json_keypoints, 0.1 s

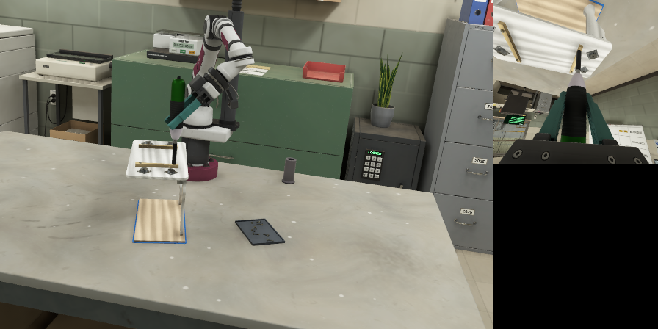R 492 64 314, 36 -62 -70, 86 50 0, 35. Camera 1778 473 669, -94 -15 -32, -19 98 9
{"arm": {"points": [448.8, 137.9, 398.0, 467.6, 49.9, 314.0, 515.6, 77.8, 313.8]}}

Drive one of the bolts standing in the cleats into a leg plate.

{"arm": {"points": [448.9, 137.8, 407.6, 471.8, 52.4, 323.3, 511.2, 75.3, 323.2]}}
